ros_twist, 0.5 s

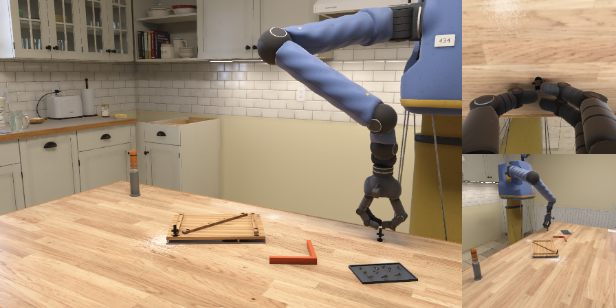R 521 -150 44, -11 0 -99, -8 -100 1, 2, tips 0 -13 158, 15 12 160, -15 11 160. Base. Camera 1839 131 523, -83 -53 -19, -54 84 0

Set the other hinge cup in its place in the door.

twist: {linear: {x: -0.001, y: 0.001, z: 0.014}, angular: {x: 0.00, y: 0.00, z: 0.00}}
gripper: {position: 0.006}
thumb: {thumb_x: 0.000, thumb_y: -0.002, thumb_z: 0.001}
index: {index_x: 0.000, index_y: 0.002, index_z: 0.000}
middle: {middle_x: 0.000, middle_y: 0.002, middle_z: -0.001}
cmd_vel: {linear: {x: 0.000, y: 0.000}, angular: {z: 0.000}}
